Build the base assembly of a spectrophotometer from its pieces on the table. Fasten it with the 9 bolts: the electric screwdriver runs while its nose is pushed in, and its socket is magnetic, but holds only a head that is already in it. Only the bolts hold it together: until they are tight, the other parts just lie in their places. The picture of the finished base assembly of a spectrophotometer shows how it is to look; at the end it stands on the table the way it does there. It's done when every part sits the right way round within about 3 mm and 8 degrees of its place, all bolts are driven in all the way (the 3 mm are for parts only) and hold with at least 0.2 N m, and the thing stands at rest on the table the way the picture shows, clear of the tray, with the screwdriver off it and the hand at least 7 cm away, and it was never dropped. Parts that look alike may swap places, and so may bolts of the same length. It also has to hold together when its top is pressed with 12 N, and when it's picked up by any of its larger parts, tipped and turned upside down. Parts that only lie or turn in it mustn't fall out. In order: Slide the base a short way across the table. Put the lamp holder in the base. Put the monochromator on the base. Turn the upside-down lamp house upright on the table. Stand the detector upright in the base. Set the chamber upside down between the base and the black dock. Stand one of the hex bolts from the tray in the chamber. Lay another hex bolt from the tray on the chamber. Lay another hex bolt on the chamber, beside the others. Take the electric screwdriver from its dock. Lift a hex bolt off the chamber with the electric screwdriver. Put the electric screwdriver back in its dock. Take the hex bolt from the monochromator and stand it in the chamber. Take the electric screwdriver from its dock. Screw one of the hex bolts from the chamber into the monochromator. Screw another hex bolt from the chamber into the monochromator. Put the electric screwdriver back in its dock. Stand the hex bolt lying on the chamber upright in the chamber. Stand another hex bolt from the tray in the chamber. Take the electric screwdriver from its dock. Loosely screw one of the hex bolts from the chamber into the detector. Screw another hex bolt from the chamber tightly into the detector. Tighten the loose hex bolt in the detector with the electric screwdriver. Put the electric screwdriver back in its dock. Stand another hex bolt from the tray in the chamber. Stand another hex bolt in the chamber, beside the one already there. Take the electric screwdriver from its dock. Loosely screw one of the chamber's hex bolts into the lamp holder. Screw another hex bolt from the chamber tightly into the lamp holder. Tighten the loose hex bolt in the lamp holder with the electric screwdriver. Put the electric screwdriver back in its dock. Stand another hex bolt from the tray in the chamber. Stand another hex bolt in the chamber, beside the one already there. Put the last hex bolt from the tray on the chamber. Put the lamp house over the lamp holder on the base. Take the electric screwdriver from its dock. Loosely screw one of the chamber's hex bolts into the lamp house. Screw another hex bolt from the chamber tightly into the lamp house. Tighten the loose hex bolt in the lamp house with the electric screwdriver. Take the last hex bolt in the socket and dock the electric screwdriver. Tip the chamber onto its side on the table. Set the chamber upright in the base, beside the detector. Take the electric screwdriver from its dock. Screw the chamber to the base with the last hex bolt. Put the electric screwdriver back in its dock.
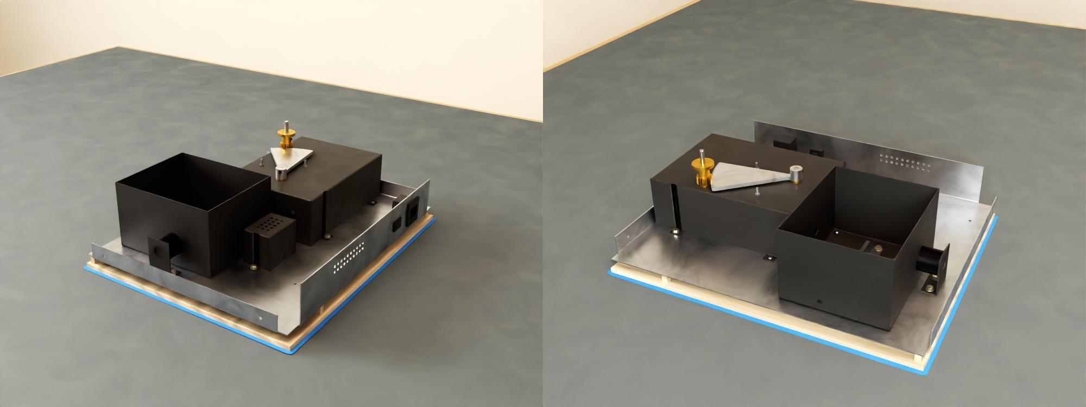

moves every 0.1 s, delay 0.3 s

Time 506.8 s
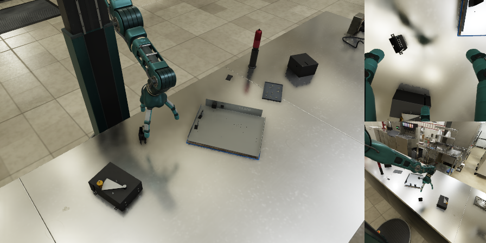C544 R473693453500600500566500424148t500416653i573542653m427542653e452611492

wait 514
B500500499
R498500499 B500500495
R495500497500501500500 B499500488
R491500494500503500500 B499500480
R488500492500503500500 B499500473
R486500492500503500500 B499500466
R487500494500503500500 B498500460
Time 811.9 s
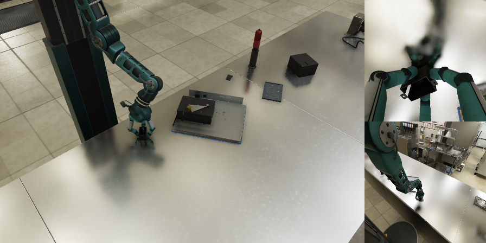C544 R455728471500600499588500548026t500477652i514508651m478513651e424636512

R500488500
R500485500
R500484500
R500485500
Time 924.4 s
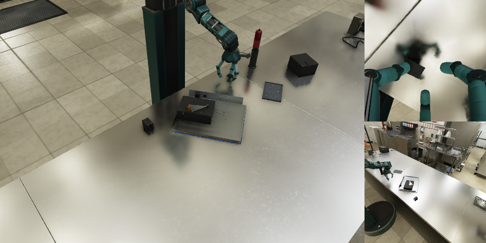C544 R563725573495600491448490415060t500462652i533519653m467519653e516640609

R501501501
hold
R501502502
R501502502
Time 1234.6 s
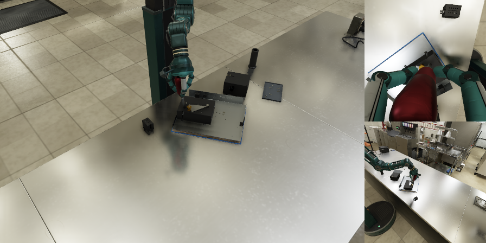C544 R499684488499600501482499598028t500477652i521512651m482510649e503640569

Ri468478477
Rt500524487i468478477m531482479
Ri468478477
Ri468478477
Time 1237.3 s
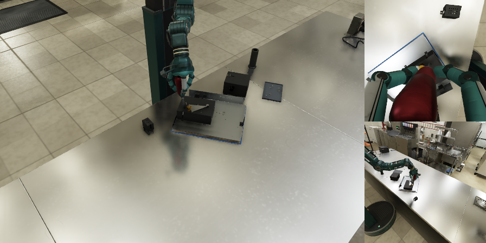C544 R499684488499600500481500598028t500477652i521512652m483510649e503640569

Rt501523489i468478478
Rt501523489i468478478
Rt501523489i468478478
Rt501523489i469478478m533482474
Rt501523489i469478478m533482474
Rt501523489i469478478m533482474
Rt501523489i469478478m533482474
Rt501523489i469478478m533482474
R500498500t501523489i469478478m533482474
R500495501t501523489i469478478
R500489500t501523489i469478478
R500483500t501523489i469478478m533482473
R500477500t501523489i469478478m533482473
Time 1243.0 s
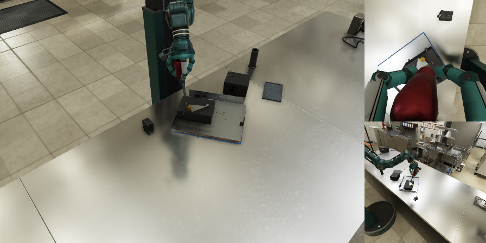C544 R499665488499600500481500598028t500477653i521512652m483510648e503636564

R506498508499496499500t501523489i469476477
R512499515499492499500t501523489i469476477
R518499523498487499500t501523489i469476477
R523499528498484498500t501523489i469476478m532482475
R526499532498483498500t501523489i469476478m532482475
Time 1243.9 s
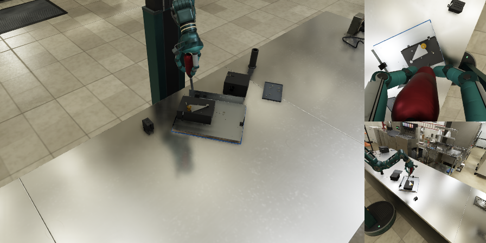C544 R511665502502600496456505590028t500477653i521512652m483510648e506645577

R526499533498482498500t501523489i469476477m532482475
R527499534498482498500t501523489i469476477m532482475
R527499533498481497500t501523489i469476477m532483475
R526499533499481497500t501523489i469476477
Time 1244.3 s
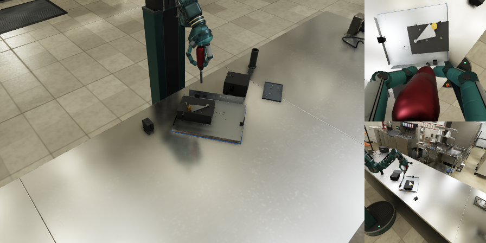C544 R523665516507600494433509574028t500477653i521512652m483510648e508649586

R526500533499482498500t501523489i469476477
R526500532498482498500t501523489i469476477m532483475
R526499532498482497500t501523489i469476477m532483475
R526499533498482497500t501523489i470476477m532483475
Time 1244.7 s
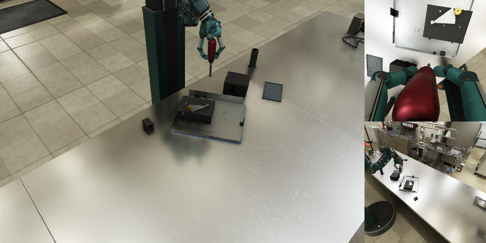C544 R535665530512599493416514552028t500477653i521512652m483510648e510652595

R527499533498482498500t501523489i470476477m532483475
R526499533499481498500t501523489i470476477m532483475
R525499533499481497500t501523489i470476477m532483475
R525499532498482497500t501523489i470475477m532483475
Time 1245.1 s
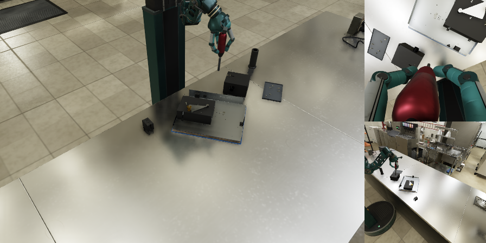C544 R547665543517598493405518527028t500477653i521512652m483510648e511654603

R525499532498482498500t501523489i470475477m532483475
R526499533498482498500t501523489i470475477m532483475
R526499533498482497500t501523489i470475477m532483475
R526499532498482497500t501523489i470475477m532483475
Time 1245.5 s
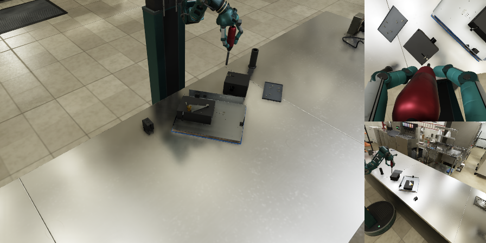C544 R559665557521598495402521500028t500477653i521512652m483510648e512655608

R526499532499482497500t501523489i470475477m531483475
R527499532499482497500t501523489i470475477m531483475
R527499532498481498500i470475477m531483475
R526499532498481498500t501523489i470475477m531483476
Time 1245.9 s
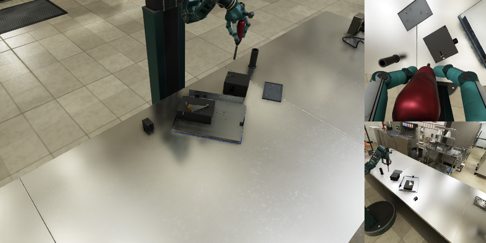C544 R570665571525597498407523473028t500477653i521512652m483510648e513655611

R526499532498482497500t501523489i470475477m531483476
R527499533499482497500t501523489i470475477m531483476
R527498533499482497500t501523489i470475477m531483476
R526498532498482497500t501523489i470475477m531483476
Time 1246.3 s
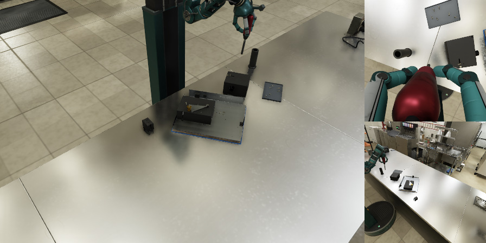C544 R582665585527596502419524447028t500477653i521512652m483510648e516655611

R526499530498482497500t501523489i470475477m531483476
R524499527499483498500t501523489i470475477m531483476
R520500523499486498500t501523489i470475477m531483476
R513505515499491499500t501523489i470475477m531483476
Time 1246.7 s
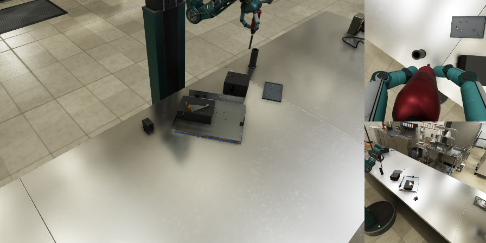C544 R594665599529595507437525427028t500477653i521512652m483510648e522654610

R506508508500496499500t501523488i470475477m531483476
R501505503t501524488i470474477m531483476
R499501500t501524488i470474477m531483476
Rt501523488i470474477m531483476
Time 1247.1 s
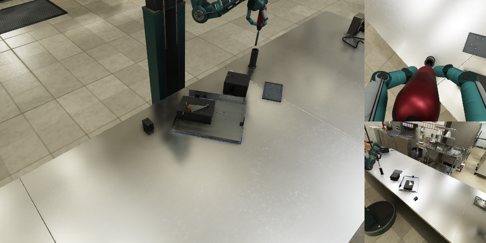C544 R602667608529595510451524416028t500477653i521512652m483510648e526653610

Rt501523489i470474477m531483477
Rt501524489i470474477m531483477
R500499500t501524489i470474477m531483477
Rt501524489i470474477m531483477
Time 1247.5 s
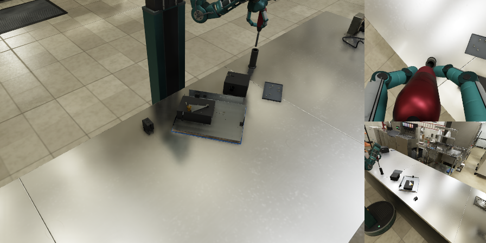C544 R602668608530595511451525416028t500477653i521512652m483510648e526653610

Rt501524488i470474477m531483476
Rt501524488i470474477m531483476
Rt501524488i470474477m531483477
Rt501524488i470474477m531483477
Rt501524488i470474477m531483477
Rt501524488i470474477m530483477
Rt501524488i470474477m530484477
Rt501524488i470474477m530484477
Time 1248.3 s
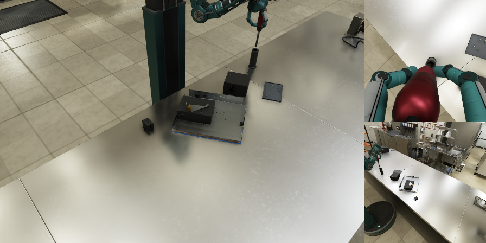C544 R602668608530595511451525416028t500477653i521512652m483510648e526653610

Rt501524488i470474477m530484477
Rt501524488i470474477m530484477
Rt501524488i470473477m530484477
Rt501524488i470473477m530484477
Rt501524488i470473477m530484477
Rt501524488i470473477m530484477
Rt501524488i470473477m530484477
Rt501524488i470473477m530484477
Rt501524488i470473477m530484477
Rt501524488i470473477m530484477
Rt501524488i471473477m530484477
Ri471473476m530484477
Ri471473476m530484477
Ri471473476m530484477
Ri471473476m530484477
Ri471473476m530484477
Ri471473476m530484477
Rt501524487i471473476m530484477
Rt501525487i471473476m530484477
Rt501524488i471473477m530484478
Rt501524488i471473477m530484478
Rt501524488i471472477m530484478
Rt501524488i471472477m530484478
Rt501524488i471472477m530484478
Ri471472476m530484477
Ri471472476m530484477
Rt501524488i471472477m530484478
Rt501524488i471472477m530484478
Rt501524488i471472476m530484478
Rt501524488i471472476m530484478
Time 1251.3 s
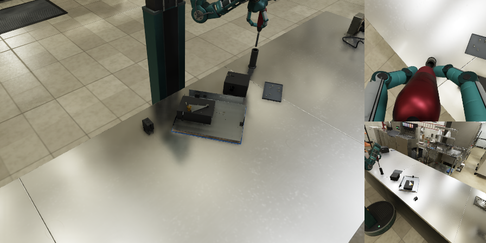C544 R602668608530595511451525416028t500477653i521512652m483510648e526653610

Rt501525488i471472476m530484478
Rt501525488i471472476m530484478
Rt501525488i471472476m530484478
Rt501525487i471472476m530484478
Rt501525487i471472476m530484478
Rt501525487i471472476m530484478
Rt501525487i471472476m530484478
Rt501525487i471472476m530484478
Rt501525487i471472476m530484478
Rt501525487i471472476m530484478
Rt501525487i471472476m530484478
Rt501525487i471471476m530484478
Rt501525487i471471476m530484478
Rt501525487i471471476m530484478
Rt501525487i471471476m530484478
Rt501525487i471471476m530484478
Rt501525487i471471476m530484478
Rt501525487i471471476m530484478
Rt501525487i471471476m530484478
Rt501525487i471471476m529484478
Rt501525487i471471476m529484478
Rt501525487i471471476m529484478
Rt501525487i471471476m529485478
Rt501525487i471471476m529485478
Rt501525487i471471476m529485478
Rt501525487i471471476m529485478
Rt501525487i471471476m529485479
Rt501525487i471471476m529485479
Rt501525487i471471476m529485479
Rt501525487i472471476m529485479
Rt501525487i472471476m529485479
Rt501525487i472470476m529485479
Rt501525487i472470476m529485479
Rt501525487i472470476m529485479
Rt501525487i472470476m529485479
Rt501525487i472470476m529485479
Rt501525487i472470476m529485479
Rt501525487i472470476m529485479
Rt501525487i472470476m529485479
Rt501525487i472470476m529485479
Rt501525487i472470476m529485479
Rt501525487i472470476m529485479
Rt501525487i472470476m529485479
Rt501525487i472470476m529485479
Rt501525487i472470476m529485479
Rt501526487i472470476m529485479
R499500500t501526487i472470476m529485479
R499507500498500500500t501526487i472470476m529485479
R498515501496500499500t501525487i472470476m529485479
R498525501t501525487i472470476m529485479
R499533501t501526487i472470476m529485479
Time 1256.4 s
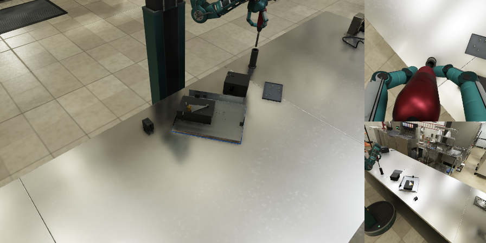C544 R602670608530595510451524416028t500477653i521512652m483510648e525653610

R499537500t501526487i472470476m529485479
R500537500t501526487i472470476m529485479
R500531499t501525487i472470475m529485479
R499523499t501525487i472470475m529485479
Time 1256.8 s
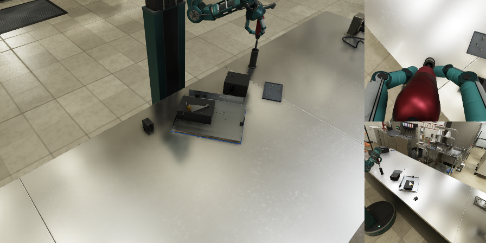C544 R602683608530595507451522415028t500477653i521512652m483510648e519654613

R499515500t501526487i472470476m529485479
R499510501t501526487i472470476m529485479
R499507501t501525487i472470476m529485479
R499507500t501525487i472470476m529485479
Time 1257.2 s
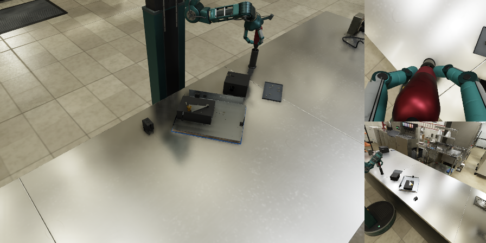C544 R602695608530595507451522415028t500477653i521512652m483510648e516655615

R500504500t501525487i472470476m529485479
Rt501526487i473470476m529485479
Rt501526487i473470477m529485479
Ri473470476m529485479
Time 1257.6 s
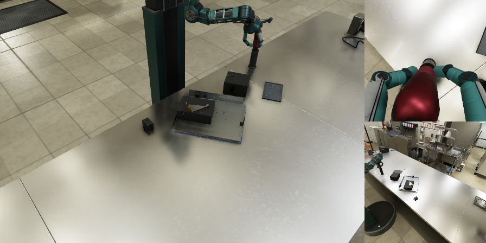C544 R602698608531595507451522415028t500477653i521512652m483510648e515655615

Rt501526487i473470476m529485479
Ri473470476m529485479
Rt501525487i473470477m529485479
Rt501525487i473470477m529485479
Rt501526487i473470477m529485479
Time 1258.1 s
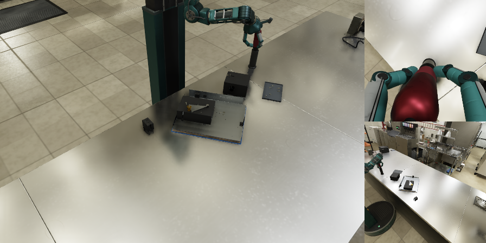C544 R602698608531595507451522415028t500477653i521512652m483510648e515655615

Rt501526487i473470477m529485479
Rt501526487i473470477m529485479
Rt501526487i473470477m529485479
Rt501526487i473470477m529485479
Rt501525487i473470477m529485479
Rt501525487i473470477m529485479
Rt501526487i473470477m529485479
Rt501526487i473470477m529485479
Rt501526487i473470477m529485479
Rt501526487i473470477m529485479
Rt501526487i473470477m529485479
Rt501526487i473470477m529485479
Rt501525487i473470477m529485479
Rt501525487i473470477m529485479
Rt501526487i473470477m529485479
Rt501526487i473470477m529485479
Rt501526487i473470477m529485479
Rt501526487i473470477m529485479
Rt501526487i473470477m529485479
Rt501526487i473470477m529485479
Rt501526487i473470477m529485479
Rt501526487i473470477m529485479
Rt501526487i473470477m529485479
Rt501526487i473470477m529485479
Rt501526487i473470477m529485479
Rt501526487i473470477m529485479
Rt501526487i473470477m529485479
Rt501526487i473470477m529485479
Rt501526487i473470477m529485479
Rt501526487i473470477m529485479
R499500501t501526487i473470477m529485479
R499501501t501526487i473470477m529485479
Ri474470477m529485479
Rt501526487i474470478m529485480
Ri474470477m529485479
Ri473470477m529485479
Ri473470477m529485479
R499501501t501519492i480478486m521489487
Rt500506498i494493497m507497497
Rt500499500i501500500m499500500
Rt500499500
R500500501t500498500i501500500m499501500
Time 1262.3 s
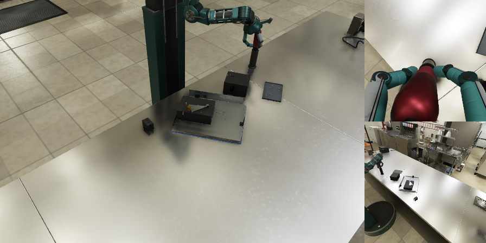C544 R602698608531595507451522415028t500476653i521512652m483510648e515655615

Rt500498500i501500500m499501500
Rt500492499i504502499m494504501
Rt500493499i505503499m491505502
Rt500496499m492505503
